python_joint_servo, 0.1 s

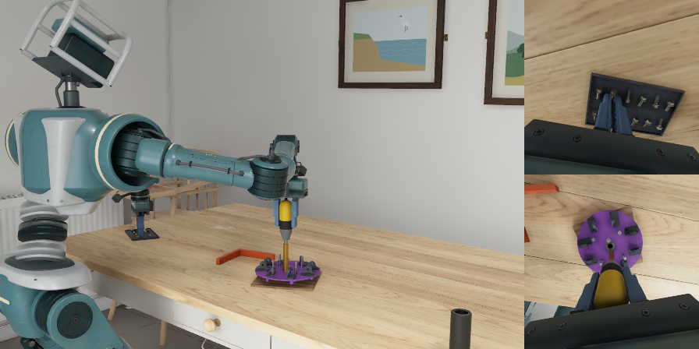R joints 72 57 -67 97 -99 98 13, 476 -317 168, 0 0 -100, 40 -91 0, 36. L joints 56 54 -67 78 72 -81 -5, 498 382 19, 0 0 -100, 44 90 0, 4. Torso joints 370. Base. Camera -783 -1405 543, 72 68 -14, 68 -73 0
right.servo_j([1.251, 1.001, -1.169, 1.692, -1.728, 1.718, 0.227])
right.gripper.move(0.036)
left.servo_j([0.972, 0.948, -1.163, 1.362, 1.258, -1.411, -0.091])
left.gripper.move(0.004)
torso.move(0.370)
base.move(0.000, 0.000, 0.000)

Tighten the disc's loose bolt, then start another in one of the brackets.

right.servo_j([1.276, 1.000, -1.156, 1.693, -1.707, 1.751, 0.228])
right.gripper.move(0.000)
left.servo_j([0.994, 0.953, -1.141, 1.378, 1.295, -1.459, -0.065])
left.gripper.move(0.000)
